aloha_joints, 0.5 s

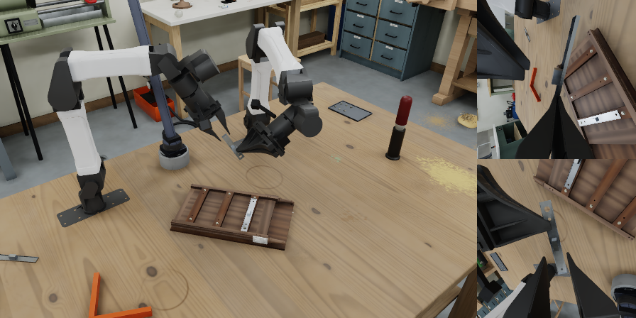R joints 64 -2 92 61 84 -101, 250 36 216, 11 48 -87, -19 -85 -49, 27. L joints 19 8 101 61 34 12, 290 65 178, -18 -82 -55, 13 53 -84, 2. Camera 1027 -464 782, -67 47 -58, 59 81 -2
[0.334, 0.142, 1.756, 1.066, 0.587, 0.202, 0.03, 1.119, -0.027, 1.597, 1.066, 1.461, -1.769, 0.37]

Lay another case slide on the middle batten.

[0.334, 0.142, 1.756, 1.066, 0.587, 0.202, 0.00, 1.122, -0.011, 1.622, 1.022, 1.467, -1.769, 0.38]
